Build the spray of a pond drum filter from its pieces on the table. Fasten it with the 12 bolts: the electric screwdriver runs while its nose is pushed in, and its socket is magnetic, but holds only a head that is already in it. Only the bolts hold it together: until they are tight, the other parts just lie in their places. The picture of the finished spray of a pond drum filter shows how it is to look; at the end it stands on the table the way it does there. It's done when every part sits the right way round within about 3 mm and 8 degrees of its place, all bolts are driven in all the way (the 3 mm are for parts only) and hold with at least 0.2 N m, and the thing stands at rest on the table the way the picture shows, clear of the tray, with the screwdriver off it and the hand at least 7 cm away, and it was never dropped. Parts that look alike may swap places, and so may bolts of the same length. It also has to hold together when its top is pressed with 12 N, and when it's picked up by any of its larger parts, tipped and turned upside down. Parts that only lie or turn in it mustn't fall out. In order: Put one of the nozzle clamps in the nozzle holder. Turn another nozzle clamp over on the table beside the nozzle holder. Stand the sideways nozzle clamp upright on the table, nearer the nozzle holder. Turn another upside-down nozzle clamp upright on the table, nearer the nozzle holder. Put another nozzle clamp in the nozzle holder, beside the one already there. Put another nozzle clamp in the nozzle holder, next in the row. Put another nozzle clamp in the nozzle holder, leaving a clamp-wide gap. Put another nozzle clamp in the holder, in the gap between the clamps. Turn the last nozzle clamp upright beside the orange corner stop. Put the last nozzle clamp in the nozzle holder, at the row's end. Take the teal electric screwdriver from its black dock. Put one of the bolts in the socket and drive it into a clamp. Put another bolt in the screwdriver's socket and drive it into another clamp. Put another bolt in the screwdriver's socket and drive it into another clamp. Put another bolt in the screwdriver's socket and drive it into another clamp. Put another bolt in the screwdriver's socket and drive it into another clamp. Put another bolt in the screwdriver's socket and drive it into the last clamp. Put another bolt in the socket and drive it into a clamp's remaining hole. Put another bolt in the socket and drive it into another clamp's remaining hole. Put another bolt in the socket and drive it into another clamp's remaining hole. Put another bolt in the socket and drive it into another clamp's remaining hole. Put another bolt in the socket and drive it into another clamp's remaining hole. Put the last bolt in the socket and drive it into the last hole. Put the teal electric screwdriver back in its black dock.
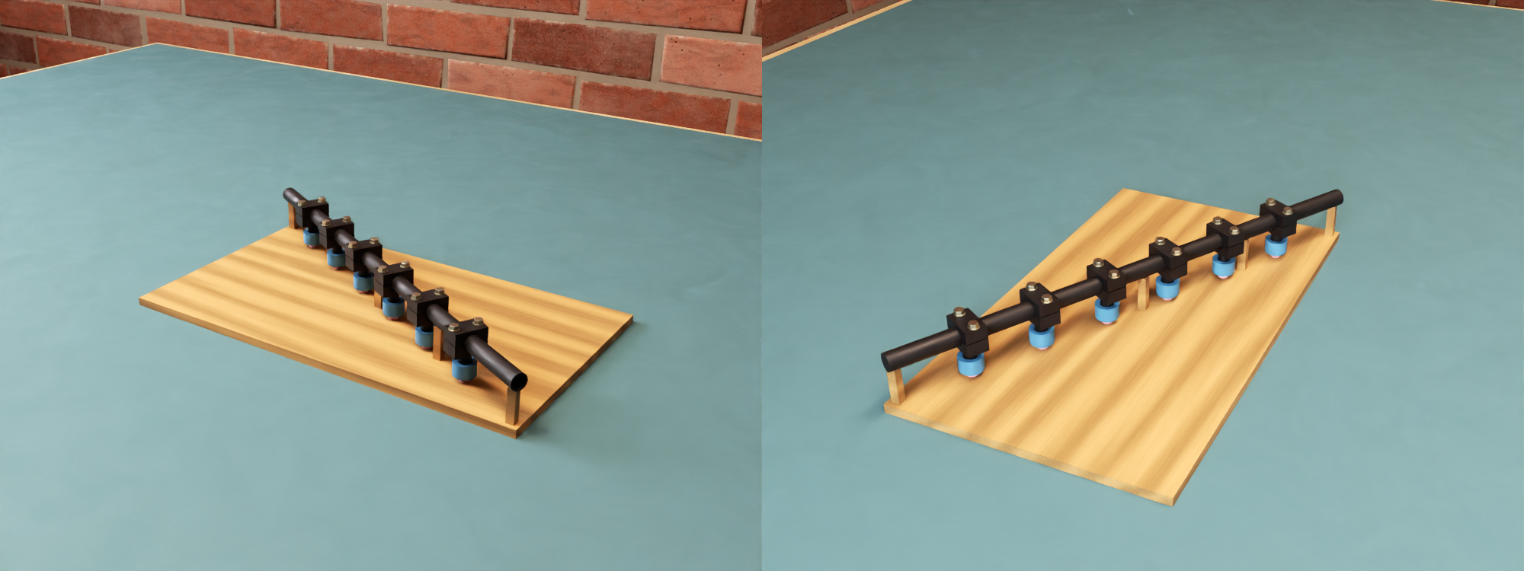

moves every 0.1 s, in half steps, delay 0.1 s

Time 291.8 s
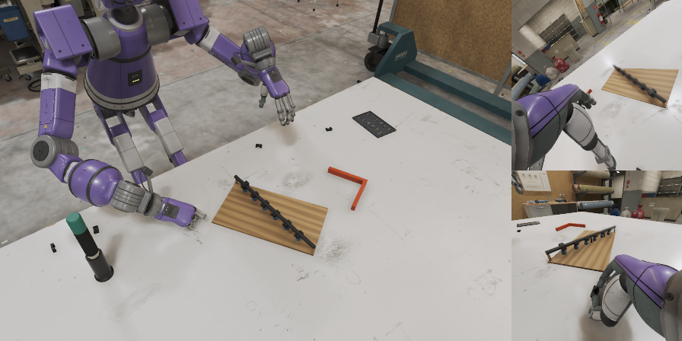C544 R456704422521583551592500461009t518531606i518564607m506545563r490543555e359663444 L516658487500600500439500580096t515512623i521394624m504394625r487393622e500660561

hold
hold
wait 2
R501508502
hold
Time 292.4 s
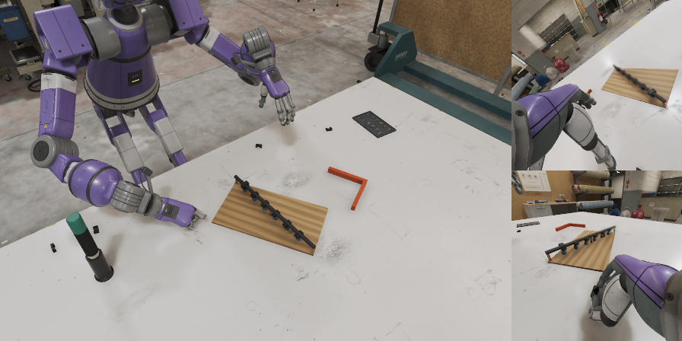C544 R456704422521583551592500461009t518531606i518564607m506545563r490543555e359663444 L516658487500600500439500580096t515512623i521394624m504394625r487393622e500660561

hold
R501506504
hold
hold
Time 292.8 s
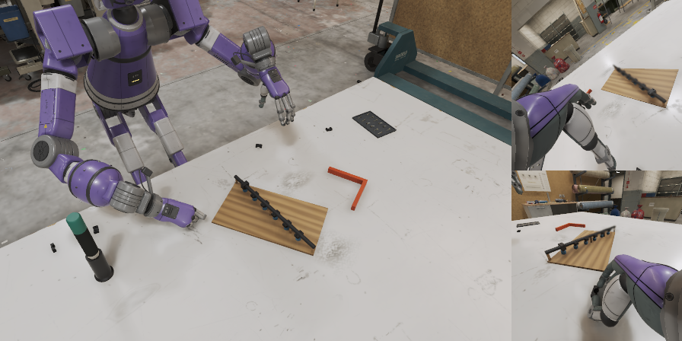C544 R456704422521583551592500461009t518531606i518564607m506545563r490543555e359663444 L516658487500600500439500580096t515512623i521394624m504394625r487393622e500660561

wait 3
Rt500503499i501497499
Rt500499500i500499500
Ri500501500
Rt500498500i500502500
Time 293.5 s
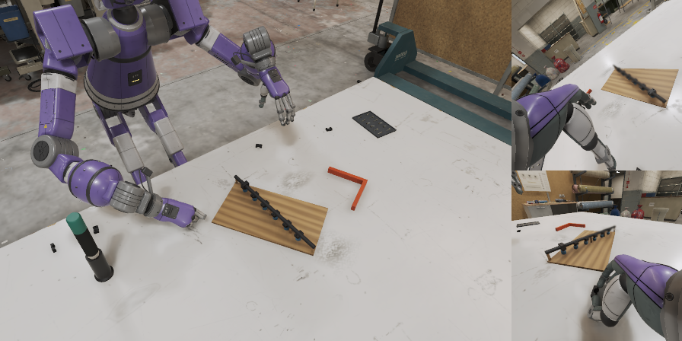C544 R456704422521583551592500461009t518530606i518564607m506545563r490543555e359663444 L516658487500600500439500580096t515512623i521394624m504394625r487393622e500660561

Rt500497500i500503500
Rt499494501i499505500m500499505r500498504
Ri499504501m500498507r500499505
Ri499503501m500498507r500500507
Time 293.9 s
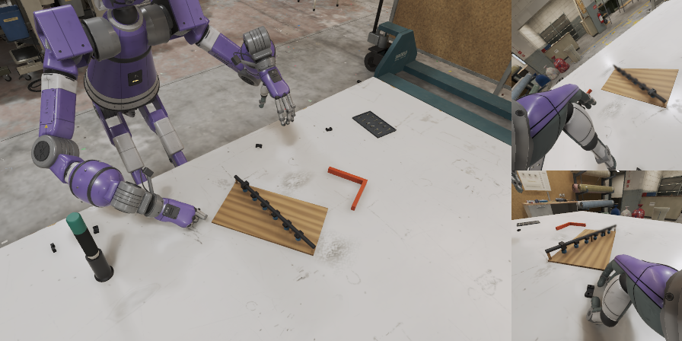C544 R456705423521583551592501461014t517527606i518567607m506544564r490542556e359664444 L516658487500600500439500580096t515512623i521394624m504394625r487393622e500660561

Rm500500506r500499506
Rm500501504
Rm500501503r500499503
hold
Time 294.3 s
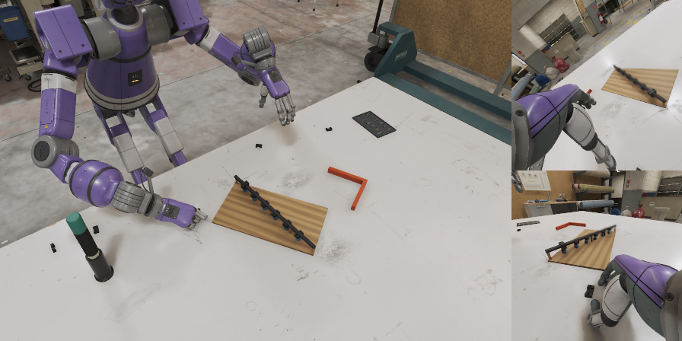C544 R456705423521583551592501461018t517524607i517570608m506543573r490541564e359664444 L516658487500600500439500580096t515512623i521394624m504394625r487393622e500660561

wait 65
R500498500
R500492500
R499480502498500501500
R498464507492500502500
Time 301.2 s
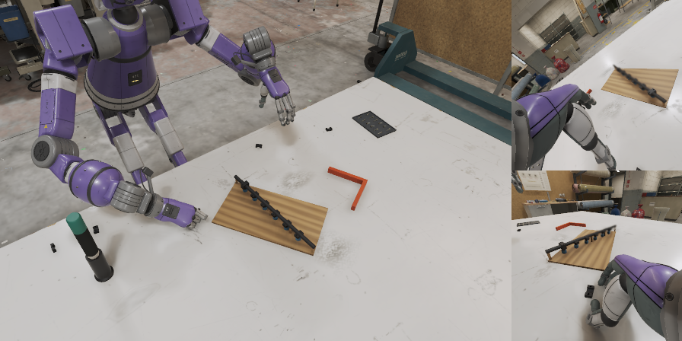C544 R456705422521583551592501461019t517524607i517570608m506543574r490540566e359663444 L516658487500600500439500580096t515512623i521394624m504394625r487393622e500660561

R496448514485500507500
R491432519476498510500
R489424526470498511500
R490420530468498512500
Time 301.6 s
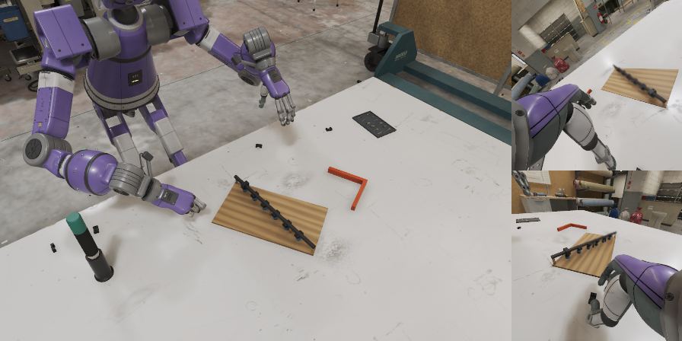C544 R455694425517589542592500462019t517524607i517570608m506543574r490540566e355660441 L516658487500600500439500580096t515512623i521394624m504394625r487393622e500660561

R491416532466498512500
R490418530464498513500
R491420532464498513500
R489416533465498515500
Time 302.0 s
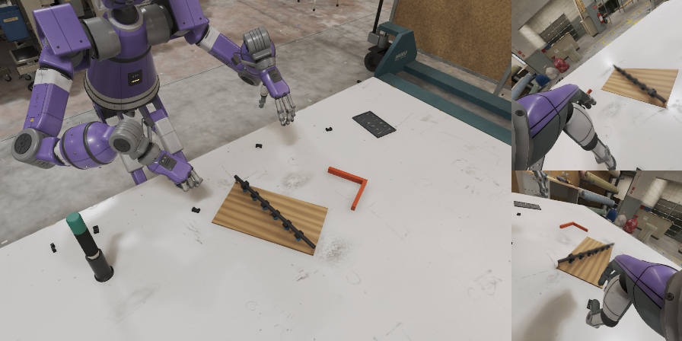C544 R452677430509598518593499463019t517524607i517570608m506543574r490540566e354653436 L516658487500600500439500580096t515512623i521394624m504394625r487393622e500660561

R489420533465498515500
R492426530465498515500
R496442526465498515500
R499470517465498515500
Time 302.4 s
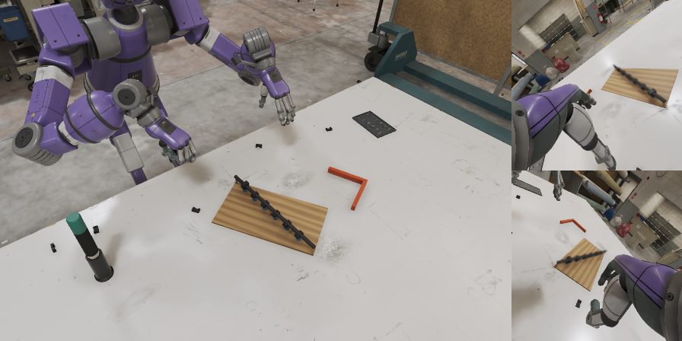C544 R450661436499600492593498464019t517524607i517570608m506543574r490540566e361645432 L516658487500600500439500580096t515512623i521394624m504394625r487393622e500660561

R503504503465498515500
R510540491465498515500
R514562485466496512500
R516572483466498512500
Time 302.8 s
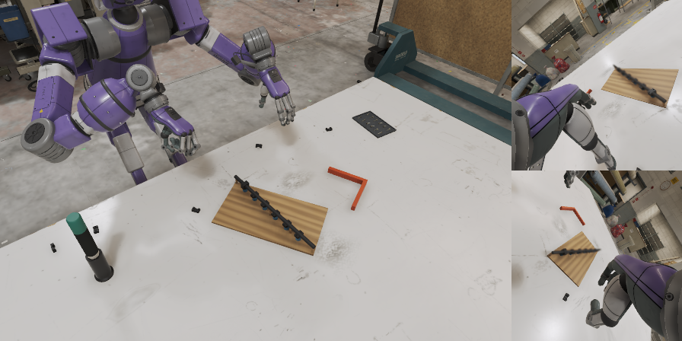C544 R450660436489593466594499465019t517524607i517570608m506543574r490540566e369642431 L516658487500600500439500580096t515512623i521394624m504394625r487393622e500660561

R515576481464498513500
R515576481464498513500
R515578481464498513500
R517576480464498513500e521522514
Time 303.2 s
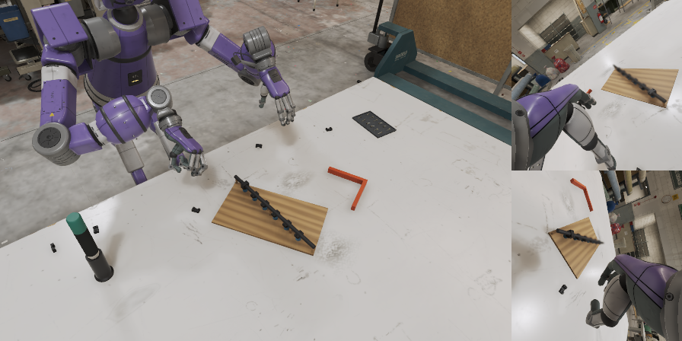C544 R453675431480580444594500467019t517524607i517570608m506543574r490540566e372647434 L516658487500600500439500580096t515512623i521394624m504394625r487393622e500660561

R514574479464498513500
R514568479466498511500
R512558484473498508500
R507542489481498506500
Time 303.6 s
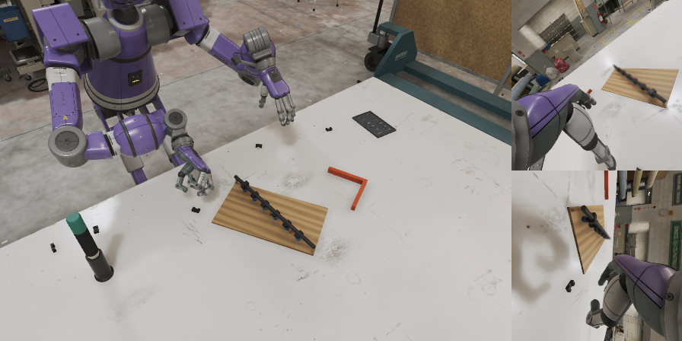C544 R456690426475561425595500468019t517524607i517570608m506543574r490540566e377653437 L516658487500600500439500580096t515512623i521394624m504394625r487393622e500660561

R505526494489498504500
R501512498
hold
hold
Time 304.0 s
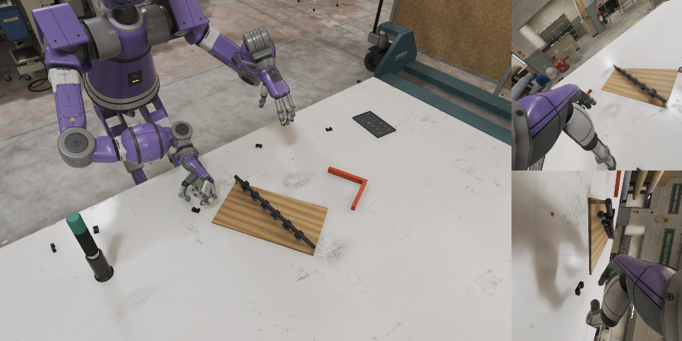C544 R457696424474553419595500469019t517524607i517570608m506543574r490540566e379655440 L516658487500600500439500580096t515512623i521394624m504394625r487393622e500660561

hold
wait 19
R500506500
R501514502
R501524502501502502500e508504506
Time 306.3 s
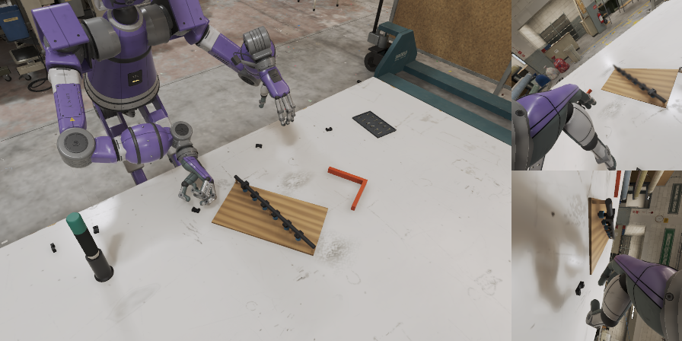C544 R457696424474553419595500469019t517524607i517570608m506543574r490540566e379655440 L516658487500600500439500580096t515512623i521394624m504394625r487393622e500660561

R501532502
R501530502
R501524502
R500512500
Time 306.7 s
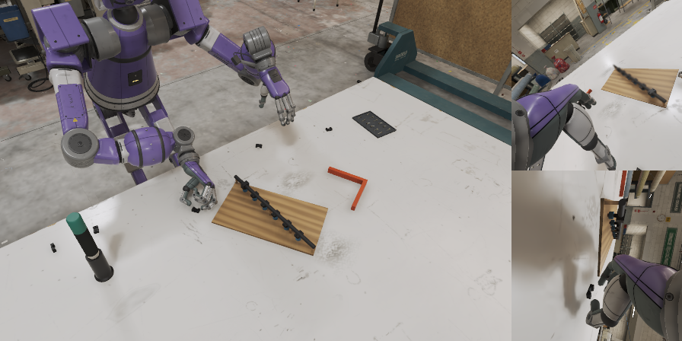C544 R457702424472553420595501468019t517524607i517570608m506543574r490540566e380657441 L516658487500600500439500580096t515512623i521394624m504394625r487393622e500660561

hold
hold
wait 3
R500502500
hold
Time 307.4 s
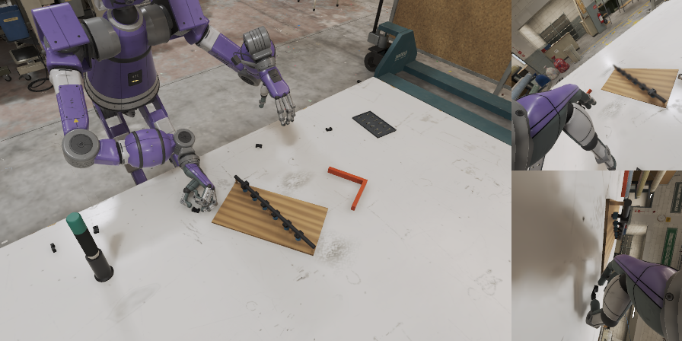C544 R457703424472553420595501468019t517524607i517570608m506543574r490540566e380658442 L516658487500600500439500580096t515512623i521394624m504394625r487393622e500660561

hold
hold
R500502500
hold
hold
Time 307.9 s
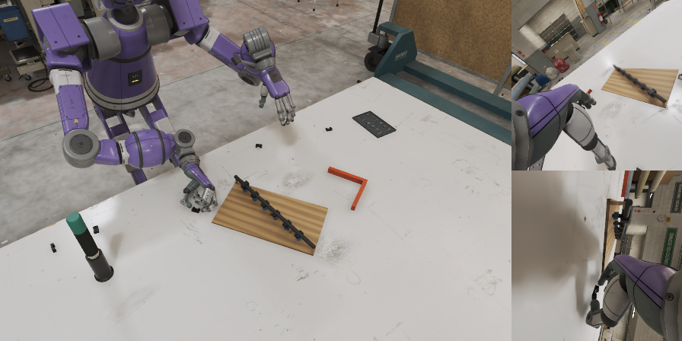C544 R457704424472553420595501468019t517524607i517570608m506543574r490540566e380658442 L516658487500600500439500580096t515512623i521394624m504394625r487393622e500660561

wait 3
Re481540527
Rt501504500i501496500
Rt500503499i500497499
Rt501505498i501495498m500500497r500500497
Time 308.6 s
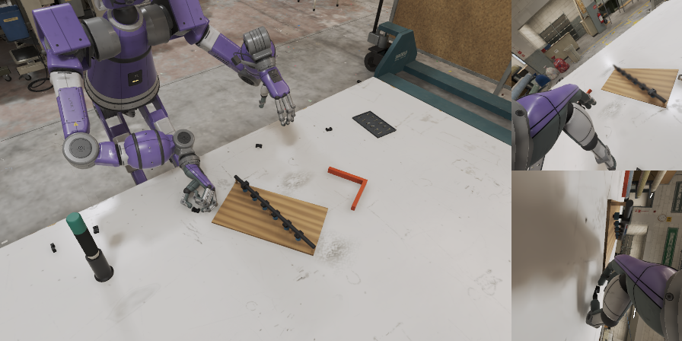C544 R457704424472553420595501468017t517524606i517569608m506543574r490540566e378663445 L516658487500600500439500580096t515512623i521394624m504394625r487393622e500660561

Rt501506498i501495498
Rm500500497r500500497
Rt500504499i500496499m500500497r500500497
Rt500504499m500500497
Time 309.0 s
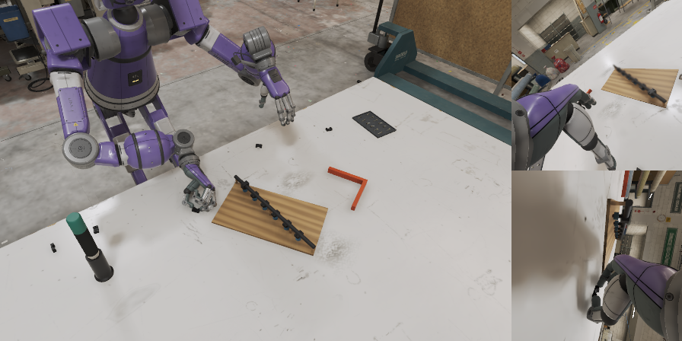C544 R457704424473553420595501468009t518530605i518564606m506543571r490541563e378663445 L516658487500600500439500580096t515512623i521394624m504394625r487393622e500660561

Ri500495499m500500497r500500497
Rt501505499i501495499m500500497r500501497
Ri501494499m500500497
Rt501506498i501494498m500500497r500501497
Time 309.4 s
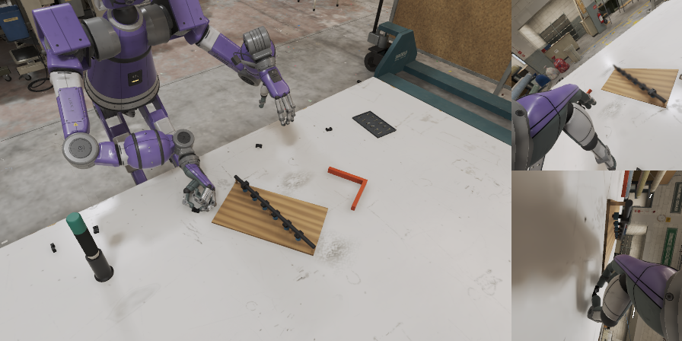C544 R457704424473553420595501468009t517530606i518564607m506544567r490541559e378663445 L516658487500600500439500580096t515512623i521394624m504394625r487393622e500660561

Rr500501498
Rm500501498
Rr500501499
Rm500501499
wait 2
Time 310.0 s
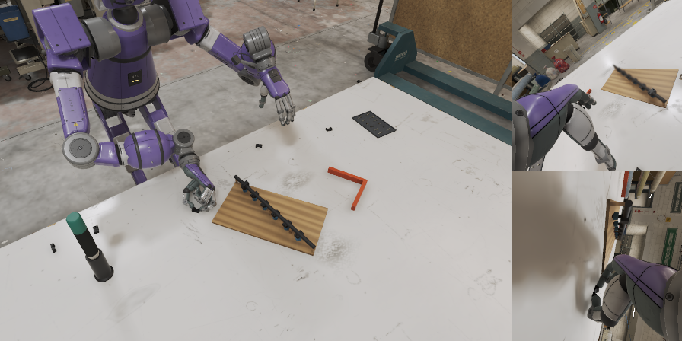C544 R457704424473553420595501468009t517530606i518564607m506545563r490543556e378663445 L516658487500600500439500580096t515512623i521394624m504394625r487393622e500660561

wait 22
R499496498
R499490498
R498482501503500497500
R497476505507500496500
R494476508513502496500t500506498
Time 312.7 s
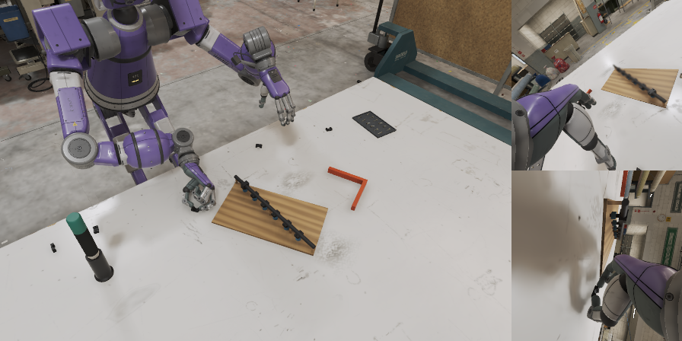C544 R457702424473554420595501468009t518530606i518564607m506545563r490543556e377662445 L516658487500600500439500580096t515512623i521394624m504394625r487393622e500660561

R491482513523502493500
R487488519530502489500
R485494519533502486500
R485496519536502487500e465494490
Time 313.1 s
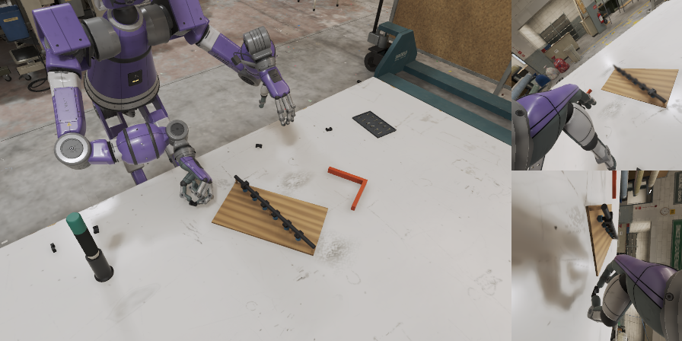C544 R455698427475567430594500467009t517530606i518564607m506545563r490543556e373662443 L516658487500600500439500580096t515512623i521394624m504394625r487393622e500660561

R485498519536500487500
R485498519536500487500
R483500520536502487500
R482498518536502487500
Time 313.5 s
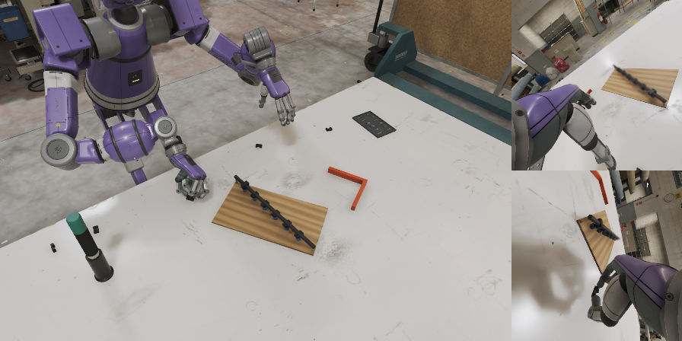C544 R452699432482584449594499466009t517530606i518564607m506545563r490543556e366661442 L516658487500600500439500580096t515512623i521394624m504394625r487393622e500660561

R482500518536502487500
R487500512536502487500
R492500502536502487500
R499502490536502487500
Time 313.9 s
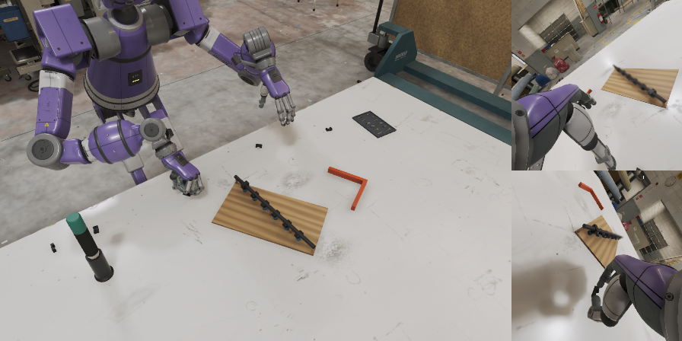C544 R449699437491596473594499465009t517530606i518564607m506545563r490543556e357661441 L516658487500600500439500580096t515512623i521394624m504394625r487393622e500660561

R504502480536502487500e476484489
R508502472536502487500i501493497
R511500467535500485500
R513500467535500485500
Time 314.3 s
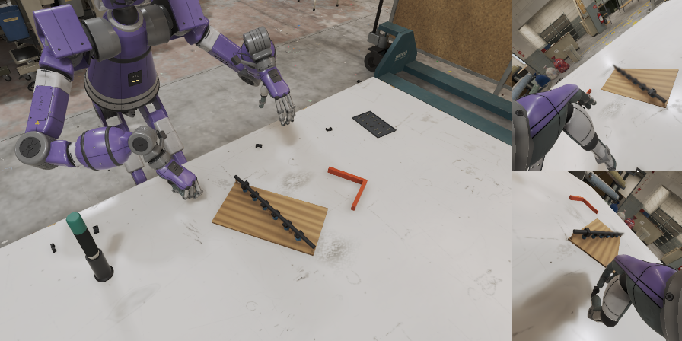C544 R450700435500600499593500463009t517530606i518564607m506545563r490543556e352658440 L516658487500600500439500580096t515512623i521394624m504394625r487393622e500660561

R511502467536502487500t501507497i501494498
R511504467536502487500
R511504467535502485500
R511504469535502485500
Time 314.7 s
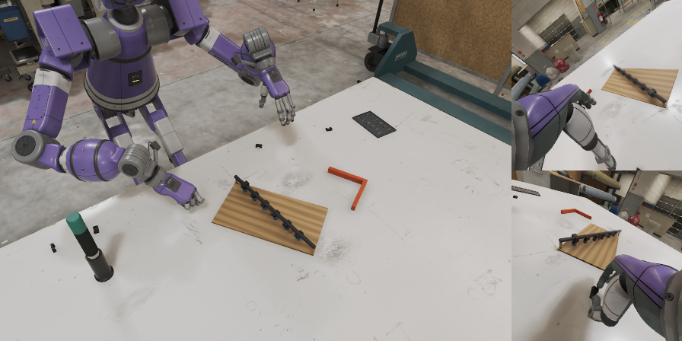C544 R453700429510596525593500463008t517531606i518563608m506545563r490543556e352656439 L516658487500600500439500580096t515512623i521394624m504394625r487393622e500660561

R510506472534502488500t500503500i500498500
R510508478528502489500i500498500
R497498509489500504500t500502500
Rt500502500i500497500
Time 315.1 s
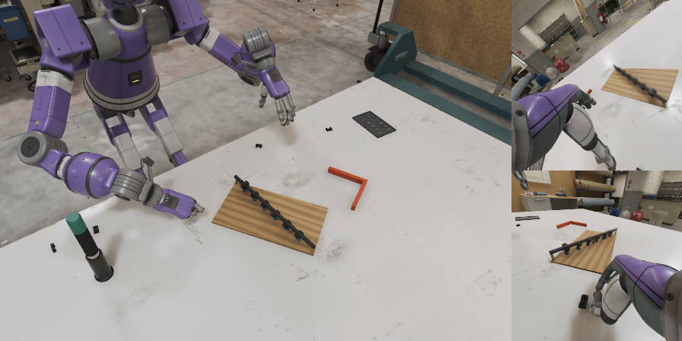C544 R455700423519586547592501461000t518539604i519556606m506545563r490543556e355658439 L516658487500600500439500580096t515512623i521394624m504394625r487393622e500660561

Rt500503500
Rt500503499i500497499
Rt500503499i500497499
Rt500503499
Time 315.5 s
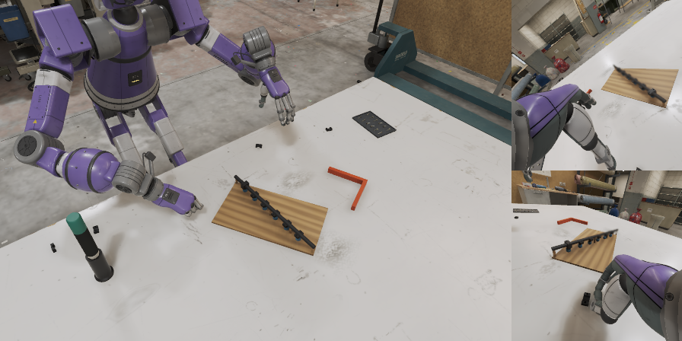C544 R454700425516591538592500462000t518541604i519554606m506545563r490543556e353657439 L516658487500600500439500580096t515512623i521394624m504394625r487393622e500660561

Ri500497499
hold
Rt501503499i501496499
hold
hold
Rt500504498
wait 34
R500498500
R501490502496500501500t500499500i499502500m500500502r500499502
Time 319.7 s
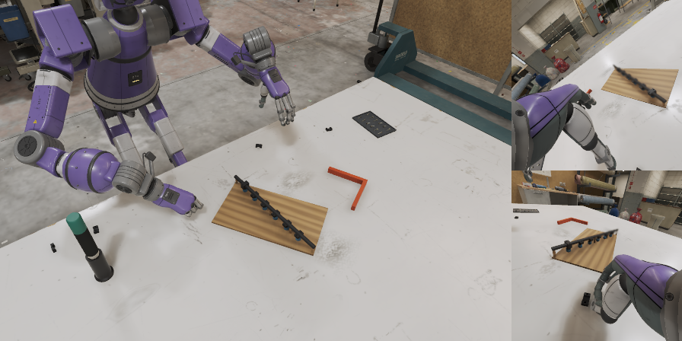C544 R454700425516591538592500462000t518541605i520552606m506545563r490543556e353657439 L516658487500600500439500580096t515512623i521394624m504394625r487393622e500660561

R501476502490500503500t499490502i498511501m500499507r500499505
R501456504481498508500t499485500i497517501m500499507r500497507
R501436504474498510500t499485502r500498507
R500422506470498511500t500490502i499508500m500500506r500499505
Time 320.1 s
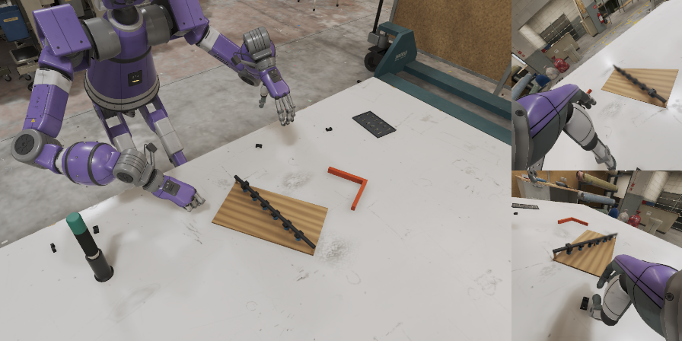C544 R454693426512595529593500463010t517530606i517566607m506544570r490540562e353655437 L516658487500600500439500580096t515512623i521394624m504394625r487393622e500660561

R500416506466496512500t500495500r500500503
R500414506464496513500t500498499i500501500m500500503
R500414506464498513500
R502410508464498513500
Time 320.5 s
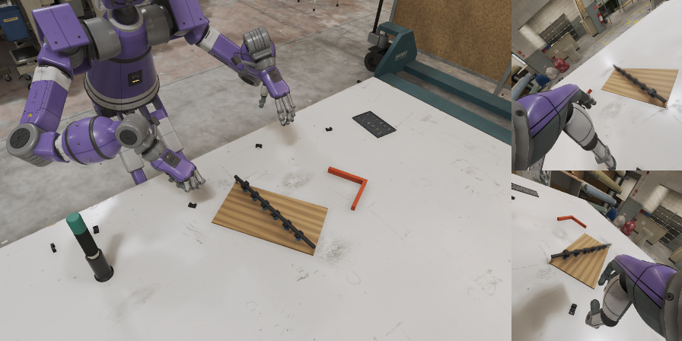C544 R454676426503600505593499464019t517523606i517570607m506544574r490540566e356647433 L516658487500600500439500580096t515512623i521394624m504394625r487393622e500660561

R503416510464496513500
R502428508464496513500
R502450508462496514500
R502490508464498513500
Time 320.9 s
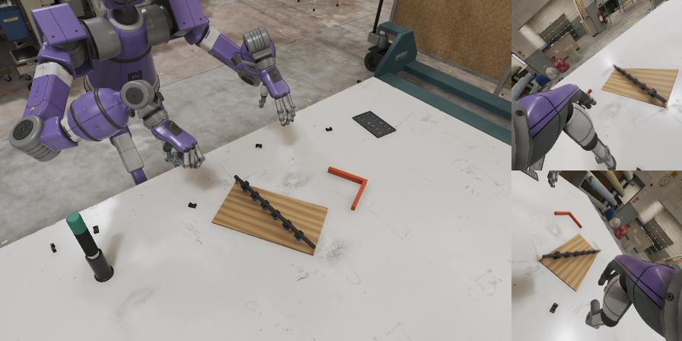C544 R454659426494597478594498467019t517523606i517571607m506544574r490540566e363638429 L516658487500600500439500580096t515512623i521394624m504394625r487393622e500660561

R502526508464498513500
R500558506464496513500
R500576506464496513500e512526511
R500584508464498513500
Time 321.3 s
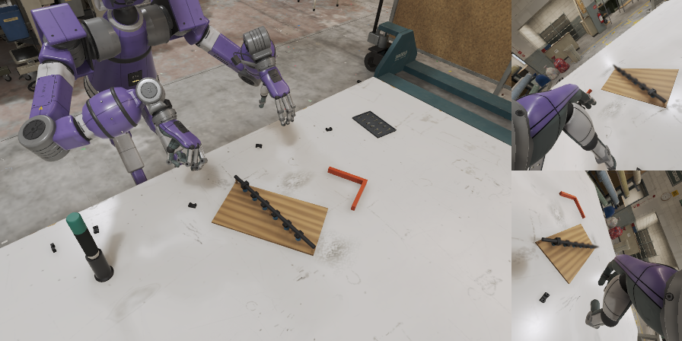C544 R454666427486587453595499469019t517523606i517571607m506544574r490540566e369639429 L516658487500600500439500580096t515512623i521394624m504394625r487393622e500660561

R502582508464498511500
R500582506464496511500
R500582506464496513500e521534521
R500578506466498512500
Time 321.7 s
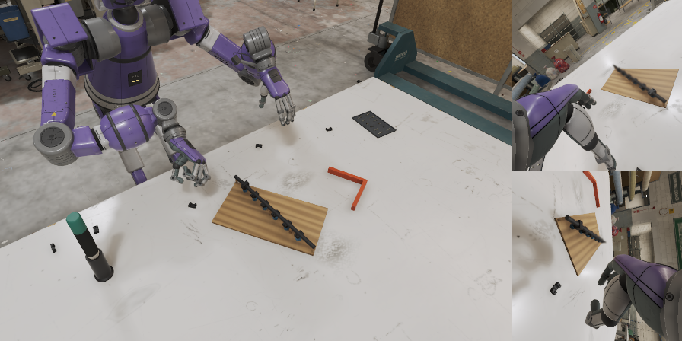C544 R454683427480571432596500472019t517523606i517571607m506544574r490540566e372646433 L516658487500600500439500580096t515512623i521394624m504394625r487393622e500660561

R502568506469498509500
R501550504477498507500
R501532502487498504500
R500514500494498502500
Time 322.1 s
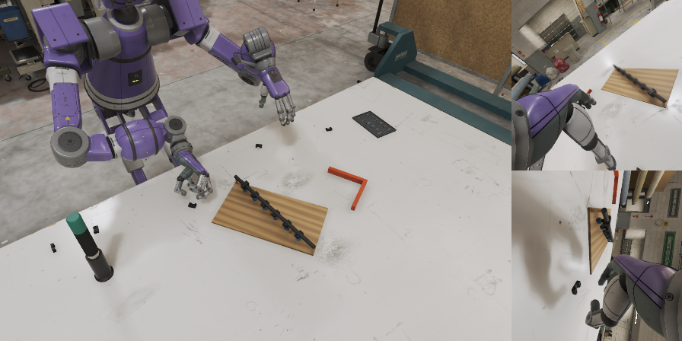C544 R454694428477554419596501473019t517523606i517571607m506544574r490540566e376653438 L516658487500600500439500580096t515512623i521394624m504394625r487393622e500660561

hold
hold
hold
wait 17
R500504500
